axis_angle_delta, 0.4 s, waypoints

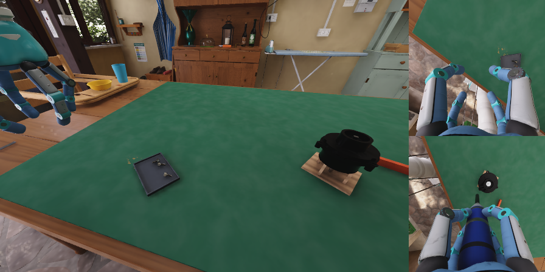R 328 -330 341, 0 0 -100, 24 -97 0, 28, tips 0 -21 122, 21 0 122, 0 21 123, -21 0 122. L 402 249 175, 0 1 -100, 93 -37 0, 61, tips 0 37 123, 37 0 123, 0 -37 123, -37 0 123. Base. Head -3 35. Camera 164 -6 287, 82 -5 -58, -6 -100 0

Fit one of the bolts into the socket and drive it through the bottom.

right position: 1.0 0.5 0.1; rotation: -0.22 0.04 0.97 2.0; gripper: 1.3; thumb: 0.0 3.1 -2.1; index: -4.1 0.2 -3.6; middle: 0.1 -4.3 -3.6; ring: 4.1 0.2 -3.6
left position: -0.9 0.7 0.0; rotation: 0.02 0.00 1.00 1.8; gripper: 6.2; thumb: 0.0 0.1 0.0; index: 0.0 0.0 0.0; middle: 0.0 0.0 0.0; ring: 0.0 0.0 0.0
base: 0.3 0.6 -8.5
head: 0.1 0.0
